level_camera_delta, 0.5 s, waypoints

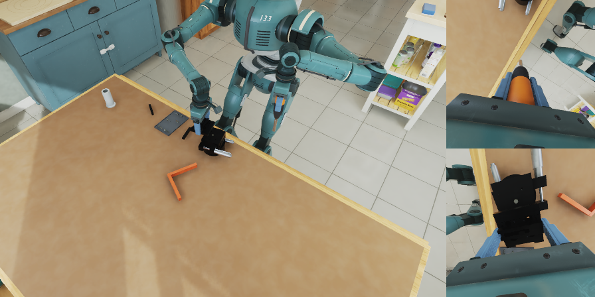R -85 892 865, 0 100 0, -37 0 -93, 82. L 212 726 812, 0 100 0, 30 0 95, 35. Base. Camera 1019, 0 77 64, 100 0 0

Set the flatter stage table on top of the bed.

R501499500500500500490 L501499500500500500490 B500501502
